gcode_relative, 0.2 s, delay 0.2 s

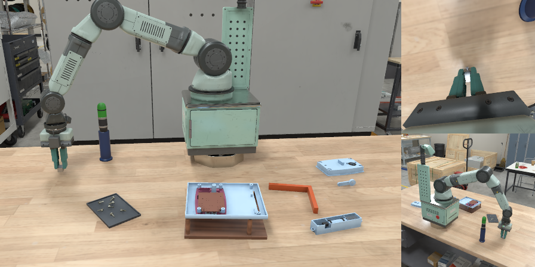R 83 -555 33, 0 0 -100, -1 100 0, 15. Camera 1257 -218 573, -93 11 -35, 11 99 1

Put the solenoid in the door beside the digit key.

G91 G1 X19.5 Y28.9 Z20.3 A-0.1 B-1.0 C-6.2 S0.4
